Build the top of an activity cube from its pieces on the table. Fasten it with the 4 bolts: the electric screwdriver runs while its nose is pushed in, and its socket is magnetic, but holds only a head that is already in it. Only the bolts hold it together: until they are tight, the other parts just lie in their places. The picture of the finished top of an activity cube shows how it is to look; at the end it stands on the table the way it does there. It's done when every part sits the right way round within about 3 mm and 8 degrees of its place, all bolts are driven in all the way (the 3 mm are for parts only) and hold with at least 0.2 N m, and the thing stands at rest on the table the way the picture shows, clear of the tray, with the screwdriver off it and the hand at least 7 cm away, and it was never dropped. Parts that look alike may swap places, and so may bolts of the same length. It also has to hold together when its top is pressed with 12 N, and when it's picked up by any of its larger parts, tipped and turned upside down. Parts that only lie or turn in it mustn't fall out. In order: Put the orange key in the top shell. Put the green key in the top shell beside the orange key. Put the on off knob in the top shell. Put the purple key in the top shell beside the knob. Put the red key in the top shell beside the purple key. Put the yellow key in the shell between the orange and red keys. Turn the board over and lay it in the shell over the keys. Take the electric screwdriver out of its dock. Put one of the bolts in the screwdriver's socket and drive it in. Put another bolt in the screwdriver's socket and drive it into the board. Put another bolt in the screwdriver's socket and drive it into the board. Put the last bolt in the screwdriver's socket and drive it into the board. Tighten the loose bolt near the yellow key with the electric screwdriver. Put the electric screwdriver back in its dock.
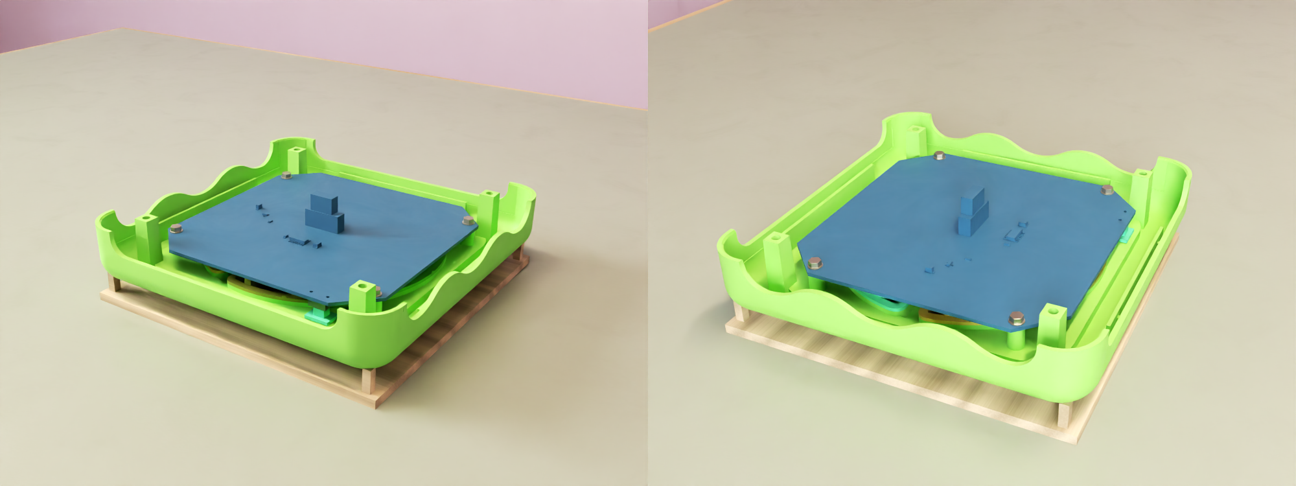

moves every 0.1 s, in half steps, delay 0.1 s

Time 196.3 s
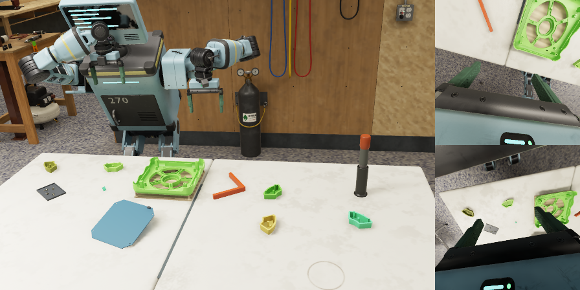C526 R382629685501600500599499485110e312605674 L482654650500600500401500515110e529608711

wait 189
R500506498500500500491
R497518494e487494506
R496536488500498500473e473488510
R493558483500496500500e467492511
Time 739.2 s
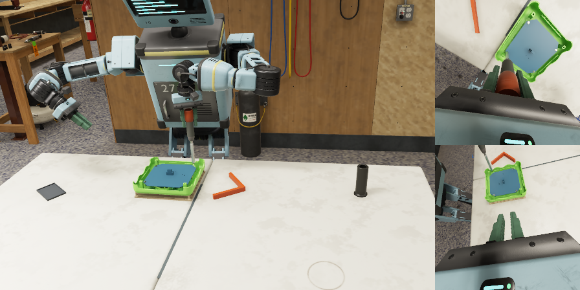C526 R368657634572568488484500401014e315624717 L465663636500600498402500481035e539615615

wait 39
L500502500
L502506502
L502508502
L500508500
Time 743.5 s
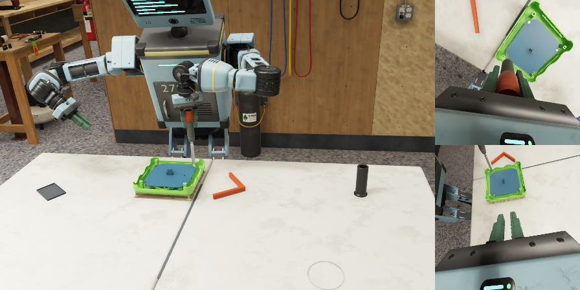C526 R368657634572568488484500401014e315624717 L466664637501600498402500481035e539616615

L500506500
L500504500
L500506500
L500508500
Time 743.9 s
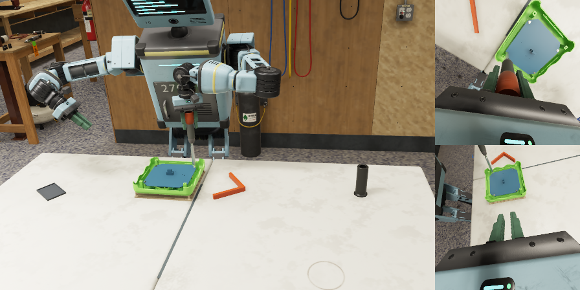C526 R368657634572568488484500401014e315624717 L466665636500600498402500481035e539617615

L500506502
L500506502
L500508500
L500508500
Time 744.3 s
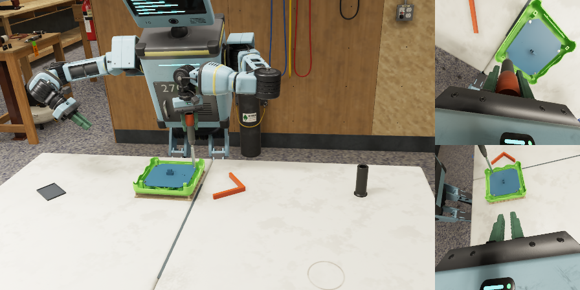C526 R368657634572568488484500401014e315624717 L466667637500600498402500481035e539618615

L500504500
L500498500
hold
hold
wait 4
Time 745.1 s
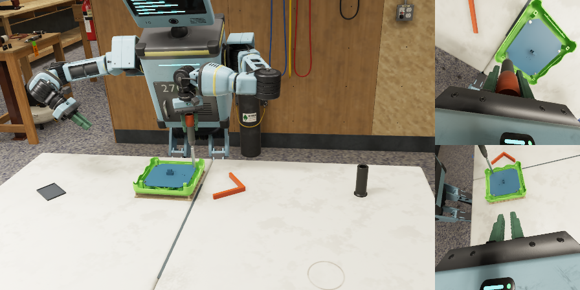C526 R368657634572568488484500401014e315624717 L466668636500600498402500481035e539618615

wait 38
L500502502
L500506502
L500508500
L500510500
L500512500
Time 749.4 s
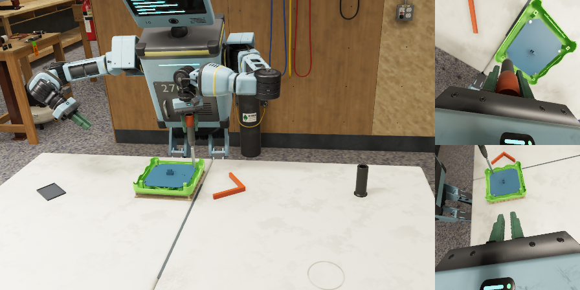C526 R368657634572568488484500401014e315624717 L466668636500600498402500481035e539619615

L500512500
L500512500
hold
hold
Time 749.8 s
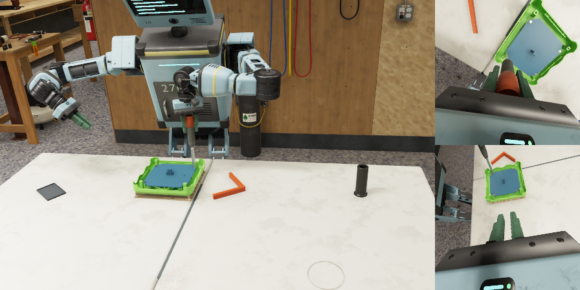C526 R368657634572568488484500401014e315624717 L466669636501600498402500481035e539619615

L498512500
hold
hold
L500512500
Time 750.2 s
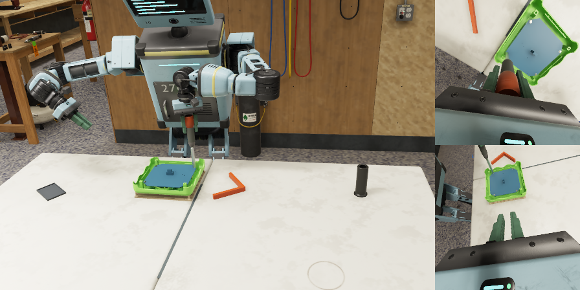C526 R369657634572568488484500401014e315624717 L465669637501600498402501481035e538619615

hold
hold
L500512500
hold
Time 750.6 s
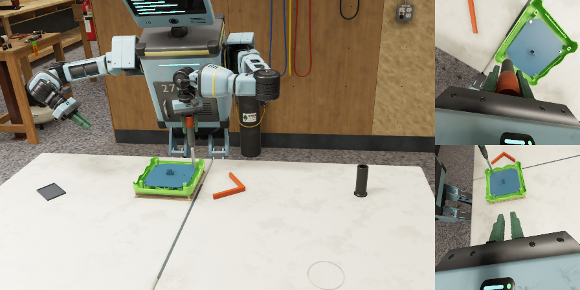C526 R369657634572568488484500401014e315624717 L465669636501600498402501481035e538619615

hold
L500512502
hold
hold
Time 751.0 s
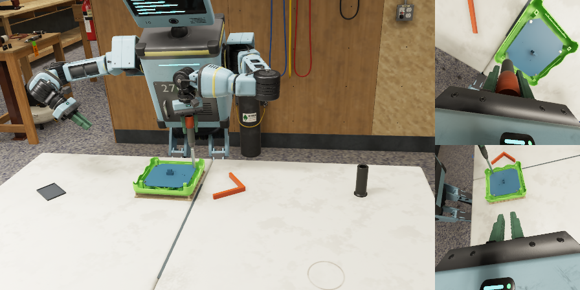C526 R369657634572568488484500401014e315624717 L465669637501600498402500481035e539620615

L500512500
hold
L500512500
hold
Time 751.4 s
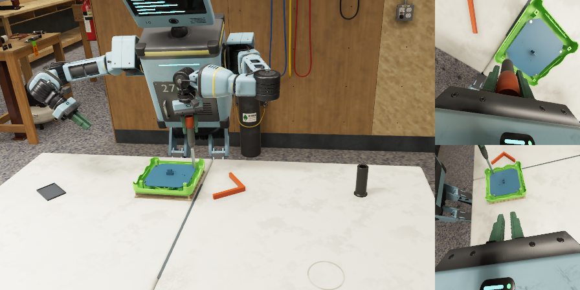C526 R369657634572568488484500401014e315624717 L465670637501600498402500481035e539620615

hold
hold
hold
hold
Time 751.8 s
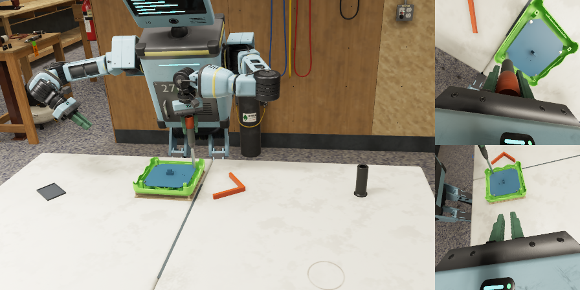C526 R369657634572568488484500401014e315624717 L465670636501600498402500480035e539620615

hold
hold
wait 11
L500490502
L502462502
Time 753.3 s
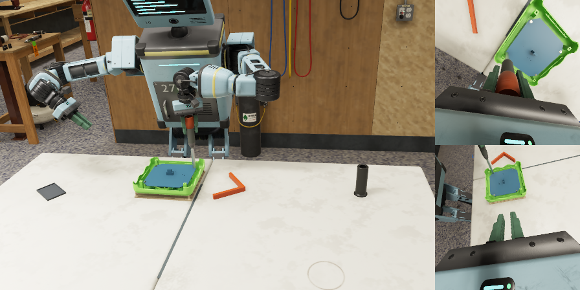C526 R369656634572568488484500401014e315624717 L465670636501600498402500481035e539620615

L502462502
L500478500
L500494500
hold
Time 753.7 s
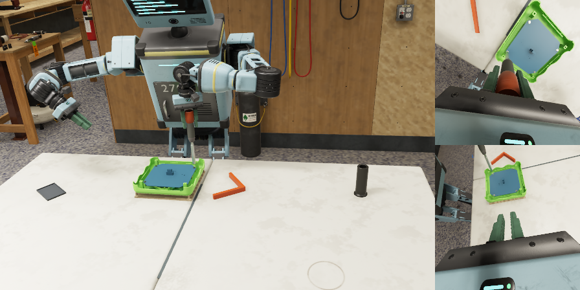C526 R368656634572568488484500401014e315624717 L466664637500600498402500481035e539617615

hold
hold
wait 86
L500492500
L500478498
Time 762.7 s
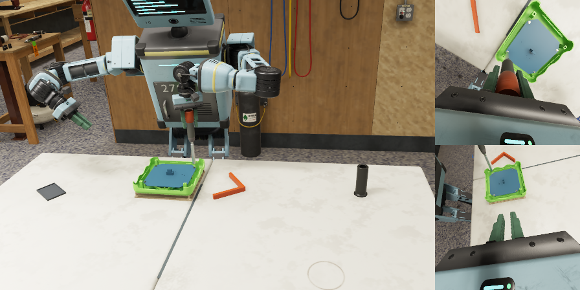C526 R368657634572568488484500401014e315624717 L466664637500600498402500481035e539617615

L497464492
L495454483500506500500
L492454465500512500500
L488464439500520500500
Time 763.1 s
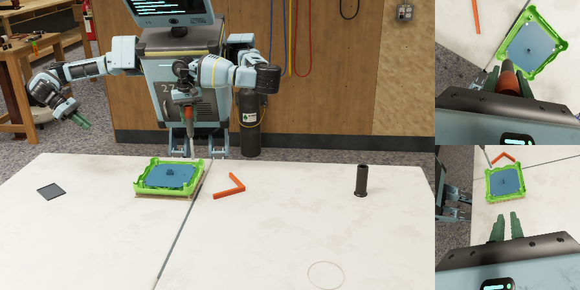C526 R368657634572568488484500401014e315624717 L465657635500600498402500482035e539613615

L483478420500526500500
L479492408500528500500
L479506408500528498500e486500498
L483522420498524498500
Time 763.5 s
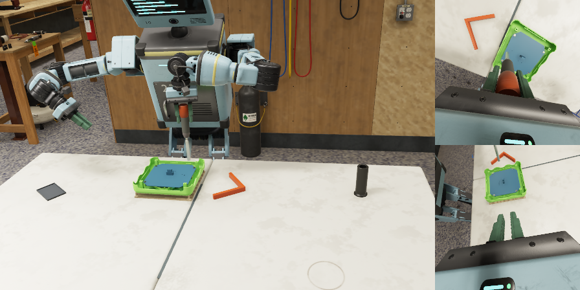C526 R369657634572568488484500401014e315624717 L462652619500600499400500500035e537611615

L486534439498518500500
L490546463498512500500
L495546481498506500500
L497538494
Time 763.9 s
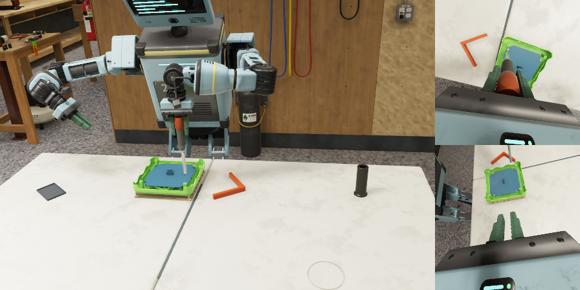C526 R368657634572568488484500401014e315624717 L459658606501600498401501513035e535614615

L498524498
L500512500
hold
hold
